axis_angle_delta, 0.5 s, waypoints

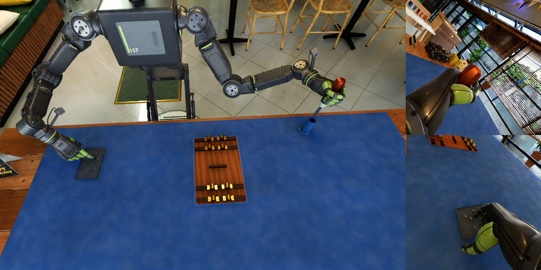R 412 -310 31, -28 7 -96, 67 73 -14, 50, tips 15 2 124, 15 91 125, 6 43 74, -10 40 66, -21 39 60. L 404 694 270, 96 -28 2, -27 -96 -8, 0, tips 35 -65 102, 20 -37 69, 5 -36 69, -9 -32 65, -22 -30 63. Base. Camera 860 225 824, -53 0 -85, 4 100 -2

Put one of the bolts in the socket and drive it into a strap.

right position: 1.4 1.1 0.8; rotation: 0.63 -0.64 -0.44 3.7; gripper: 1.8; thumb: 0.2 2.3 -1.8; index: 0.2 -2.3 -1.8; middle: 0.0 0.0 0.0; ring: 0.0 0.0 -0.1; little: 0.0 0.0 -0.1
left position: 0.1 0.0 0.1; rotation: 0.83 0.47 0.32 0.3; thumb: -0.2 -0.7 -0.4; index: 0.0 -0.9 -1.3; middle: 0.0 -0.9 -1.3; ring: 0.0 -1.0 -1.6; little: -0.1 -0.9 -1.9
base: 0.0 0.0 0.0
